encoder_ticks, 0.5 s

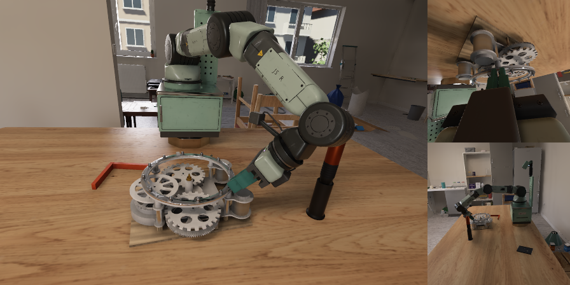R joints -16 76 10 46 -30 95 -24, 533 78 880, -38 -53 -76, 81 -59 1, 6. Camera 930 -52 1158, -90 16 -40, 15 99 6
1861,2918,2160,2574,1706,3123,1772,6

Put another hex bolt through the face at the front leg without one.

1866,2907,2160,2600,1706,3108,1778,0
